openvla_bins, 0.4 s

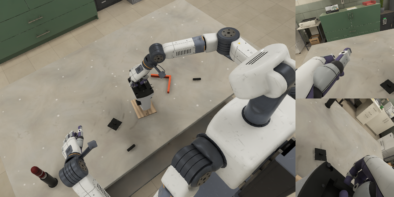R -48 -70 1221, 0 45 89, -92 35 -18, 3, tips 18 34 106, 18 58 108, 6 44 64, -10 42 58, -22 41 52. L -262 192 979, 25 13 96, 74 61 -27, 0, tips 64 -96 80, 23 -81 105, 5 -84 111, -13 -79 106, -32 -69 91. Base. Camera 1165, -6 -58 -81

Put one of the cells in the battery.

127 133 133 128 129 129 1 128 128 128 128 128 128 128 128 128 128 128 128 128 128 128 128 128 128 128 128 128 0 128 128 128 128 128 128 128 128 128 128 128 128 128 128 128 128 128 128
